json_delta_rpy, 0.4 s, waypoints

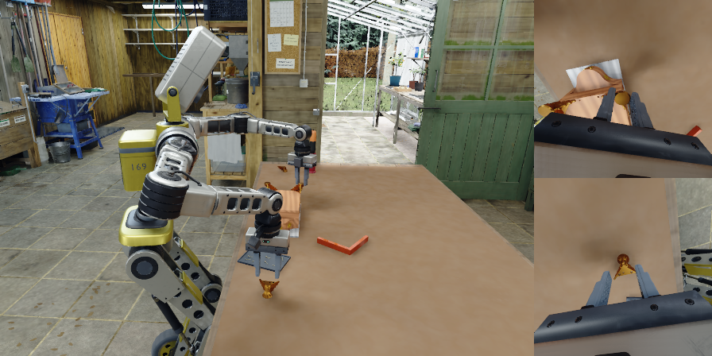R 267 -392 77, 0 0 -100, -92 40 0, 42. L 545 160 124, 1 -1 -100, 72 -70 1, 27. Base. Camera 65 -1239 646, 22 92 -32, 97 -23 0

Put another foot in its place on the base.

{"left": {"position": {"x": -1.6, "y": 0.0, "z": -1.7}, "grip": 0.00}, "base": {"forward": 0.0, "left": -0.1, "turn_left": 0.0}}
